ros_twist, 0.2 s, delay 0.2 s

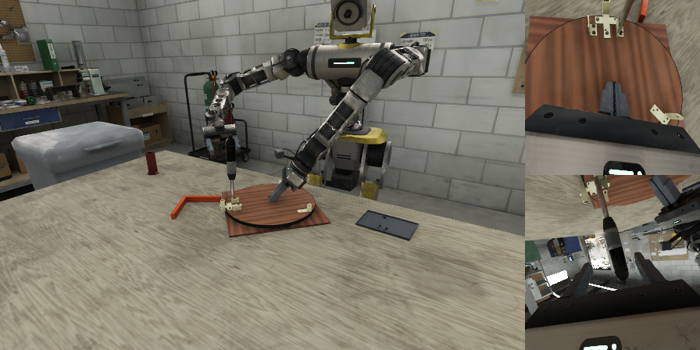R 493 -269 184, 66 69 -29, -72 69 0, 76. L 470 -106 35, 29 -57 -77, -90 -44 -1, 2. Base. Camera 1280 328 481, -80 -47 -37, -49 87 -4

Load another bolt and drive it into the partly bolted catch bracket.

right_twist: {linear: {x: 0.000, y: 0.000, z: 0.000}, angular: {x: 0.00, y: 0.00, z: 0.00}}
right_gripper: {position: 0.076}
left_twist: {linear: {x: 0.000, y: 0.000, z: 0.000}, angular: {x: 0.00, y: 0.00, z: 0.00}}
left_gripper: {position: 0.000}
cmd_vel: {linear: {x: 0.000, y: 0.000}, angular: {z: 0.00}}
